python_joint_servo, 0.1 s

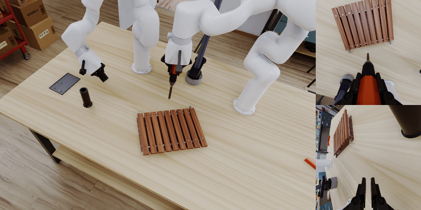R joints -35 5 -14 145 37 72 -87, 316 -433 86, 10 75 -66, 26 -66 -71, 10. L joints 37 -8 20 115 3 72 -100, 290 -49 292, 0 -2 -100, 40 -92 1, 30. Camera 958 134 887, -59 -21 -78, -42 90 8
right.servo_j([-0.609, 0.080, -0.242, 2.527, 0.648, 1.264, -1.523])
right.gripper.move(0.010)
left.servo_j([0.651, -0.141, 0.346, 2.006, 0.061, 1.252, -1.754])
left.gripper.move(0.030)

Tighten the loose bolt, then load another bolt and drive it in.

right.servo_j([-0.603, 0.089, -0.268, 2.449, 0.561, 1.214, -1.122])
left.servo_j([0.636, -0.326, 0.289, 2.179, 0.106, 1.269, -1.850])
left.gripper.move(0.000)
